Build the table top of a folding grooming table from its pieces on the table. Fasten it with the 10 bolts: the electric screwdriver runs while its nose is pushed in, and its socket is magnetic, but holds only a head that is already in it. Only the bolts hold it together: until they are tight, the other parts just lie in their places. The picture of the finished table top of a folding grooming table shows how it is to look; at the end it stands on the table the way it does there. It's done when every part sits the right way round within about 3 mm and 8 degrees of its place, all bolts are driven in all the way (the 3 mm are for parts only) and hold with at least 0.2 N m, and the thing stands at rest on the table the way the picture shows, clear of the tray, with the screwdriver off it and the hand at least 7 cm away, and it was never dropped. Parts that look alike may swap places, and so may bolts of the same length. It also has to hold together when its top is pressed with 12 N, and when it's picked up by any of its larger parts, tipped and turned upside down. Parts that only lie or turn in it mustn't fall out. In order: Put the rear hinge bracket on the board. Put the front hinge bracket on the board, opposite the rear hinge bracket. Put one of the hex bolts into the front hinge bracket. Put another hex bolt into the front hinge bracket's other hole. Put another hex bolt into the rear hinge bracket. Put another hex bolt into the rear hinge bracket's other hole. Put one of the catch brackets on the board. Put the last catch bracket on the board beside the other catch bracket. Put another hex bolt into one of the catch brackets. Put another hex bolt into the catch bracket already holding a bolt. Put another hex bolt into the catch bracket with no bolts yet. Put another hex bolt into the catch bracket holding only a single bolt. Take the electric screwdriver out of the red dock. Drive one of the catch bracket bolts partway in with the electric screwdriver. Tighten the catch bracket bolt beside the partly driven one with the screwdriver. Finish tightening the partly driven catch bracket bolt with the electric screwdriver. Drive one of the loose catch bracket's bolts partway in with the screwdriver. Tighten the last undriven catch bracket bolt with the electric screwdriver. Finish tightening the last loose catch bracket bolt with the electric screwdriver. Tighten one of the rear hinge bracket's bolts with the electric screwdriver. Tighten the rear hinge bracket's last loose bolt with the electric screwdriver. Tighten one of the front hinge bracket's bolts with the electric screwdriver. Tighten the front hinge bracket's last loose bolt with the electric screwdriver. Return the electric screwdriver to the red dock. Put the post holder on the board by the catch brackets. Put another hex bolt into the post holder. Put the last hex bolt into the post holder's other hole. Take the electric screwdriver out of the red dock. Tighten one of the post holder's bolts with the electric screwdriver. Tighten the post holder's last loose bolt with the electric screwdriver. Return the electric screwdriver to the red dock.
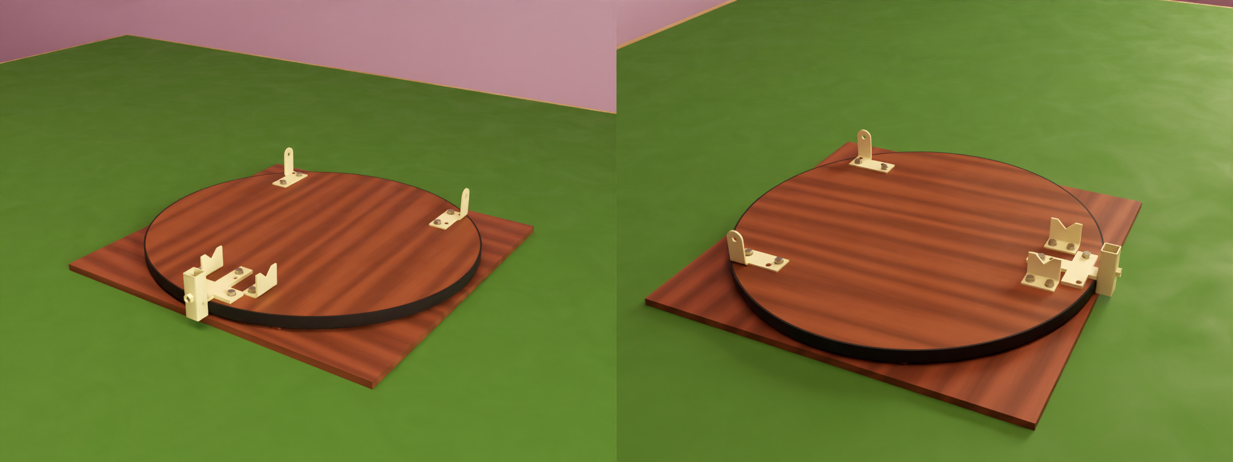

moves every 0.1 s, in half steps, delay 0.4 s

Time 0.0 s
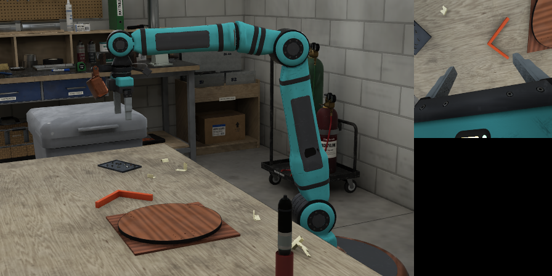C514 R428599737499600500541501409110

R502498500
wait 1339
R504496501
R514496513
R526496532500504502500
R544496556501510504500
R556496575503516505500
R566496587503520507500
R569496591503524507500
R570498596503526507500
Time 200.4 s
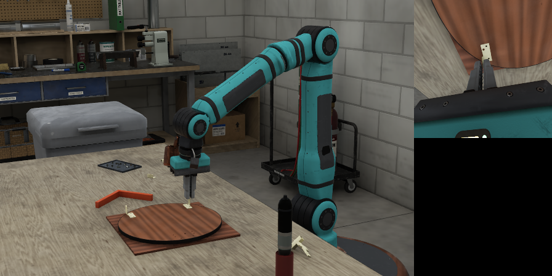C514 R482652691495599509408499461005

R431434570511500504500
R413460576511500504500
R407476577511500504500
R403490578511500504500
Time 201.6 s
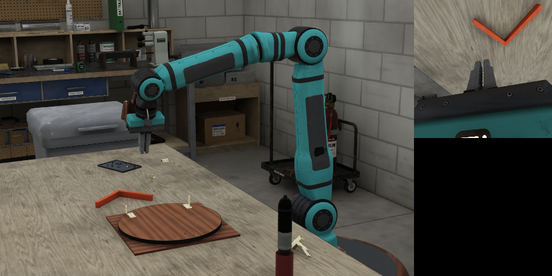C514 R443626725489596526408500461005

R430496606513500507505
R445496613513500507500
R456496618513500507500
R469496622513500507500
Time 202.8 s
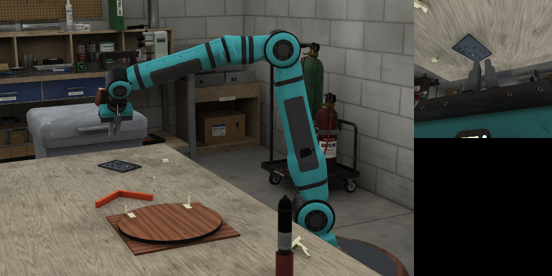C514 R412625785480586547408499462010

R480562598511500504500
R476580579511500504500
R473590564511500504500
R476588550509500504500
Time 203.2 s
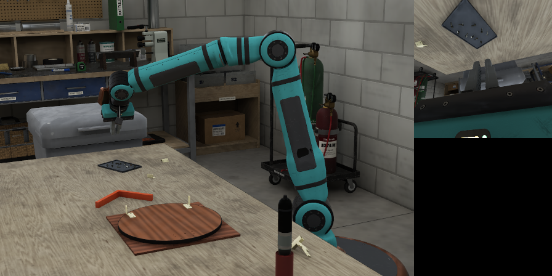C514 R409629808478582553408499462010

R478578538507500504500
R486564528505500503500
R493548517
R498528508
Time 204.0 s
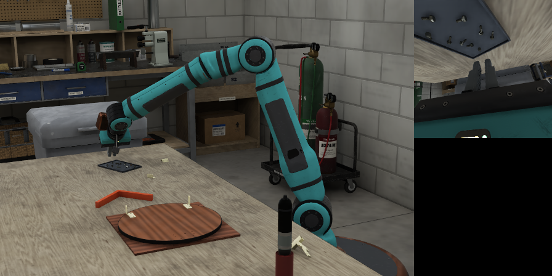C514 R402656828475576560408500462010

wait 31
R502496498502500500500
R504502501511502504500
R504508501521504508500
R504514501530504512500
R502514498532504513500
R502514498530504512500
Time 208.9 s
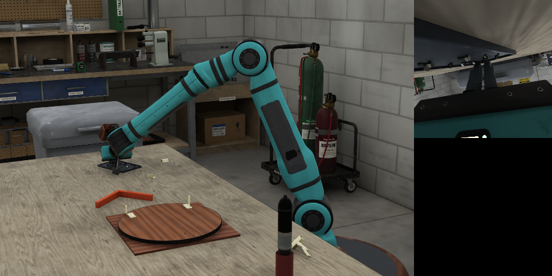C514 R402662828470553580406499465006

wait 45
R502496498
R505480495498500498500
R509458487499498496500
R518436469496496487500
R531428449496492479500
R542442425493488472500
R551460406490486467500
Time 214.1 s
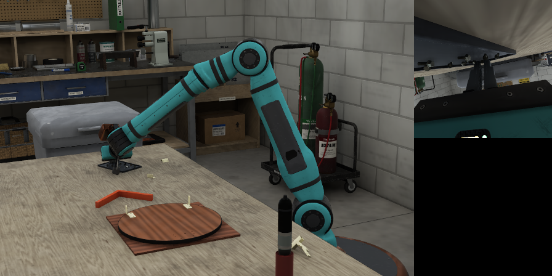C514 R402662828470553580406500465006

R556478395489484465500
R561486392489482463500
R562492392487480463500
R562496392487480463500
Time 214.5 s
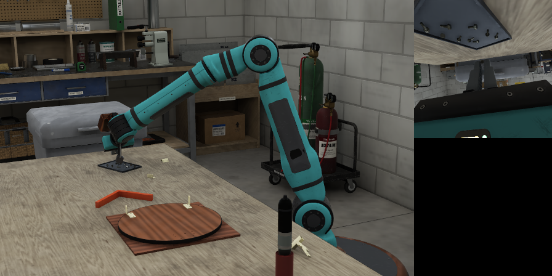C514 R407650820473558577408510461006

R561498392485478462500
R558500393485478464500
R558500395485478464500
R557500399484478466500
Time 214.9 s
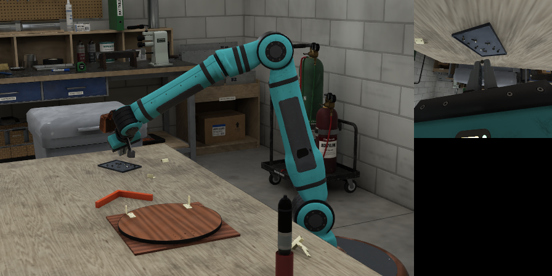C514 R417647800479568570418527450006

R554500403482476466500
R556498405482476466500
R558500406482476468500
R558502404482474468500
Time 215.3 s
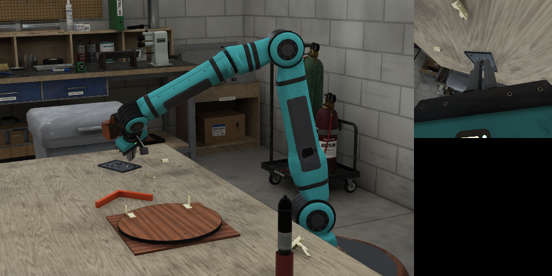C514 R428647780487578562434540436006

R558502404480474469500
R556500403479474471500
R557498401479474471500
R559498400479474471500
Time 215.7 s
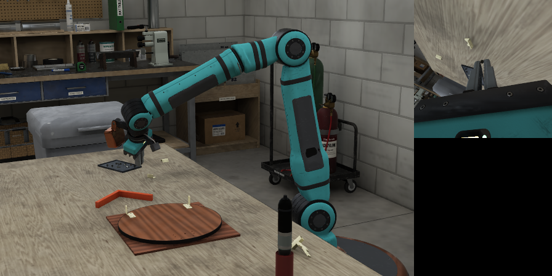C514 R438647762495585552454545423006

R559500402477472473500
R559500402476472475500
R559496400476472475500
R558496395475472474500
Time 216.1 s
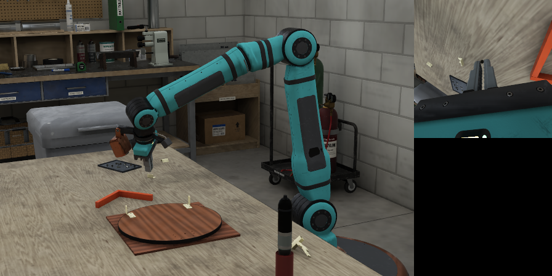C514 R447647746502590543474542413006

R561496392474472476500
R563498388474474478500
R563502388475474481500
R560508394475476481500
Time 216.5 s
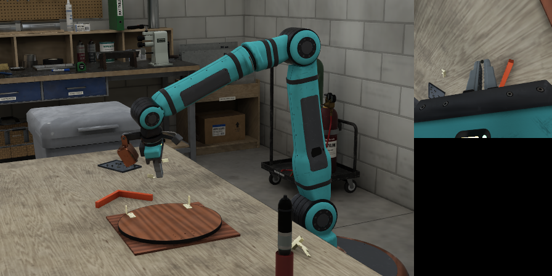C514 R459647725512594531500531405006

R551524410479480484500
R538536432482484488500
R523544458487490491500
R511542478491494494500
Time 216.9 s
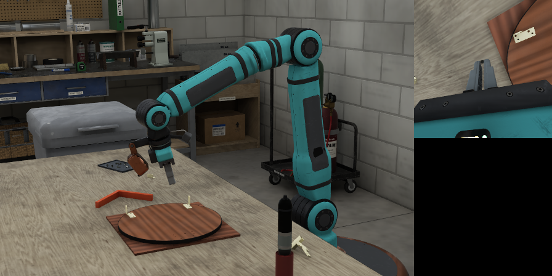C514 R469647707520596520519517403006

R502530492
hold
hold
hold
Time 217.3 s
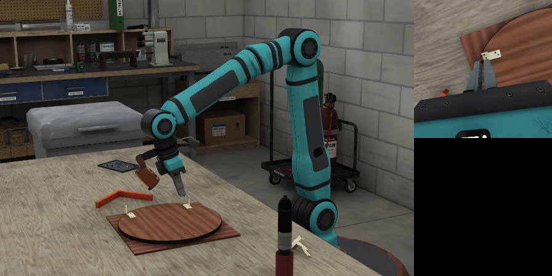C514 R478653691527596511533502406006

hold
hold
hold
hold
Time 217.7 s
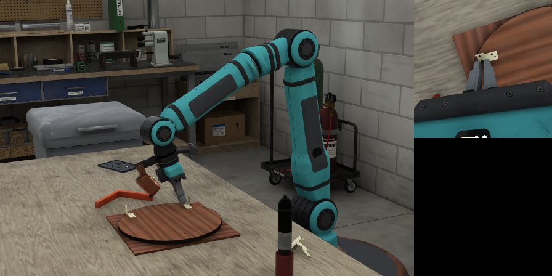C514 R478657690528595510534499406006

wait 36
R502500500500498500500
R504502503500494500500
R504502503500492500500
R502502502
R502502502
R502502502
R502502502
R500502500
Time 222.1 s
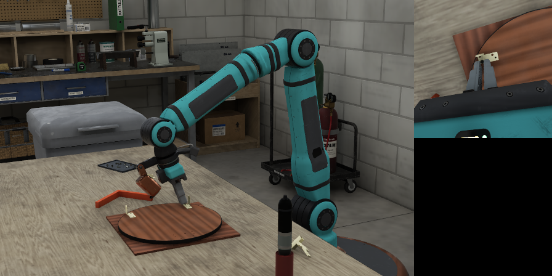C514 R478657690528595511537499407006

R500502500
hold
hold
hold
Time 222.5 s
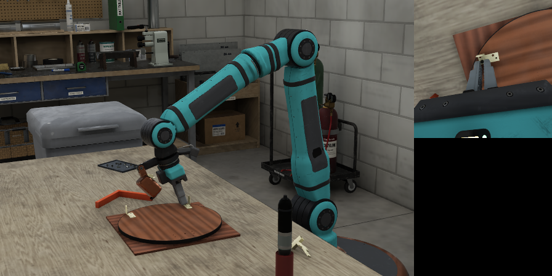C514 R478658690528595511538499407006

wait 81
R502498502500500500505
R502498502500500500504
hold
R500484502
R499460504498498502500
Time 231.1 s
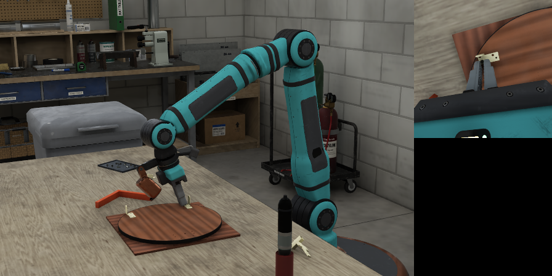C514 R478658690528595511538499407006

R490442520494494501500
R477438544487488502500
R459452571482482500500
R447470589479480502500
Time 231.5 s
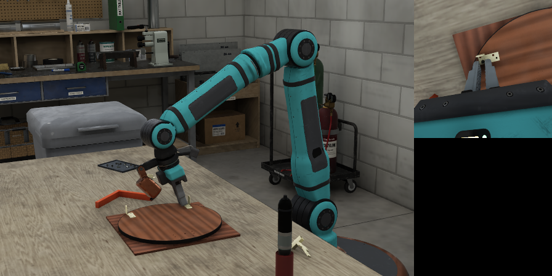C514 R478658690528595511538500407010

R439486600477478504500
R434496603477476504500
R434500603476474505500
R434500603476474507500
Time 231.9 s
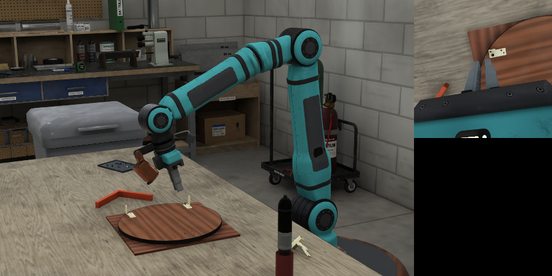C514 R474648697527596506544493410010

R437496602474472507500
R434496603474472509500
R435500601474472509500
R437502602475472511500
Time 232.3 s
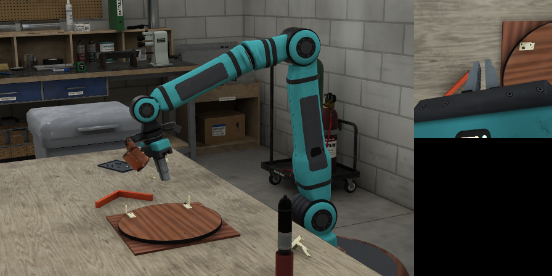C514 R463646713526597497555483419010

R439502600475472511500
R439502602475472513500
R437500602475472513500
R437498602474472515500
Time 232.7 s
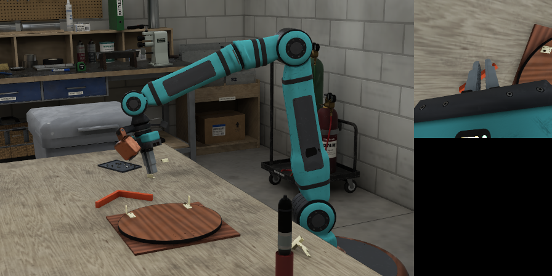C514 R449646735522596483571472436010

R439498600474472515500
R441498600476472518500
R443498601476474518500
R445496601476474518500
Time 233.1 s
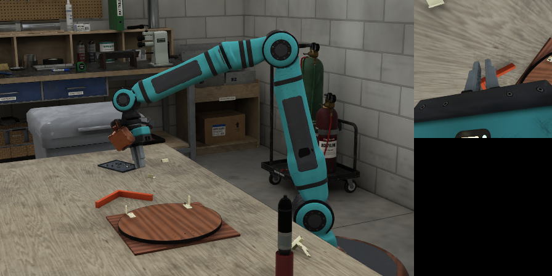C514 R437647754519594471584469455010

R443498601476476518500
R441498600478476518500
R437498600480478518500
R436500597480478520500
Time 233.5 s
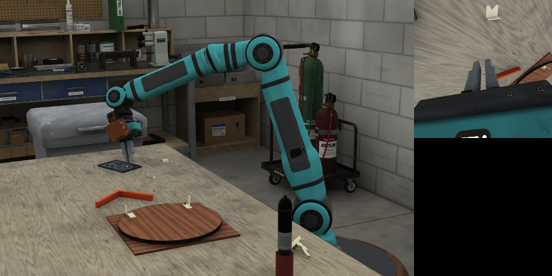C514 R427647771517590460592472474010

R436504595480480520500
R442510594482482519500
R450520584485484515500
R462530566487486514500
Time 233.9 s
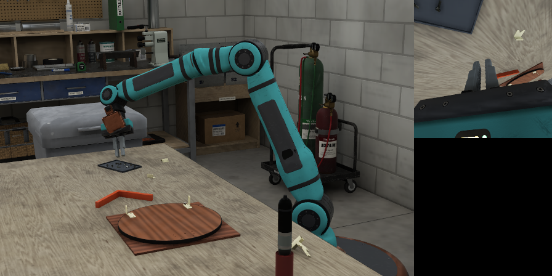C514 R415647793514584448598481495010

R475538544490490510500
R487538524492494509500
R494528511495496505500
hold
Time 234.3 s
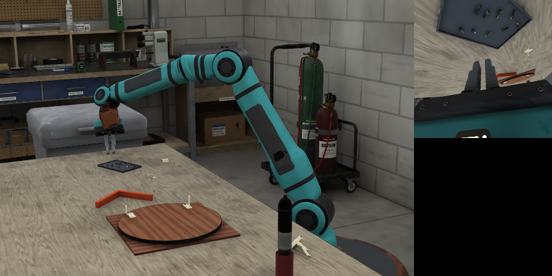C514 R404649809511580440599492508010

R502502500
hold
hold
hold
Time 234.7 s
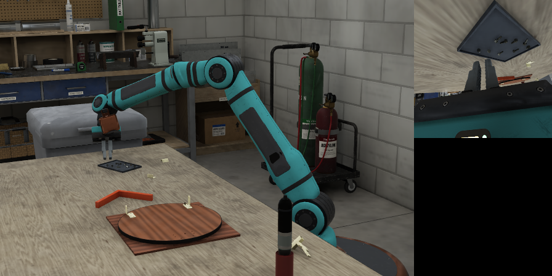C514 R399656817510576436599499515010

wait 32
R500502500488500500500
R500506500476500497500
R498512502466500495500
R498510500466498495500
R498512498470498496500
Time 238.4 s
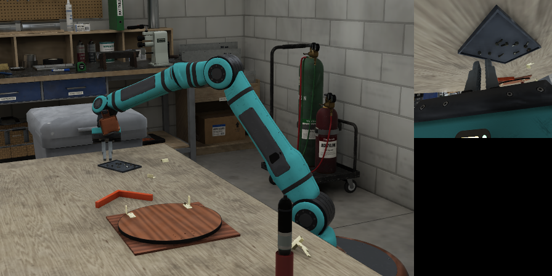C514 R399657817510576435599499515010

R500512498476500497500
R502508500484500497500
hold
R502496498498500500500
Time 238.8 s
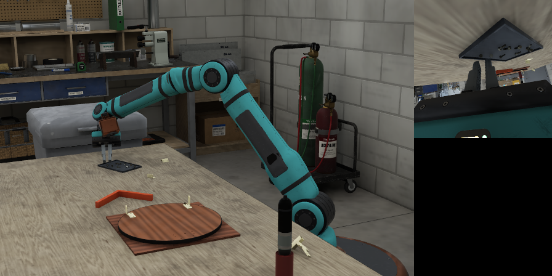C514 R399659817512563423599500515010

R502496498500500500496
hold
R502498498500500500497
hold
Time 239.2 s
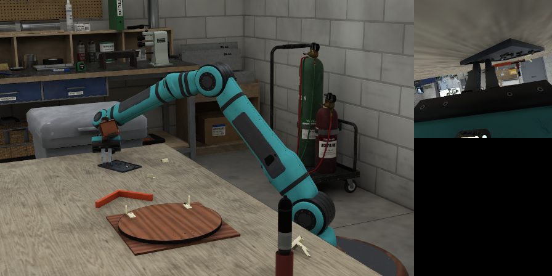C514 R399661817513554417599500516010

hold
hold
hold
hold
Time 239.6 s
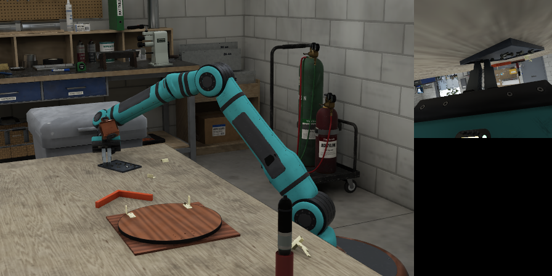C514 R399661817514553416599500516006

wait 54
R502494498
R505476493502500500500
R511454486506500501500
R525434466512500502500
R539430447518500504500
R550444422522500504500
R558462406524500503500
R561478398526500503500
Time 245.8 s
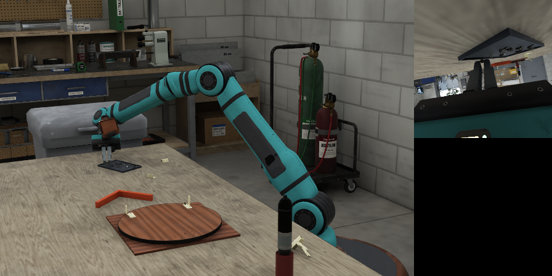C514 R399658816514554417599499516006

R563488398528500504500
R565492401528502504500
R565496401528502504500
R565496401530502504500
